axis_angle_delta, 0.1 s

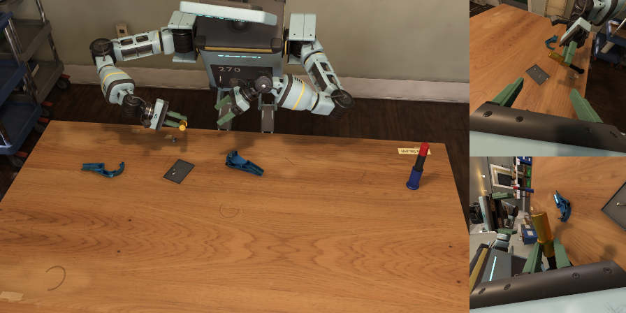R 428 -197 929, -8 92 -38, 38 -33 -87, 23. L 441 -45 990, 23 -77 -60, -97 -24 -6, 92. Base. Camera 1874 229 2157, -72 -11 -69, -12 99 -3

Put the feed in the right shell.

right position: 0.2 3.2 1.0; rotation: 0.64 0.71 -0.28 7.2; gripper: 0.0
left position: 0.0 -3.7 -0.9; rotation: -0.14 -0.73 -0.67 11.6
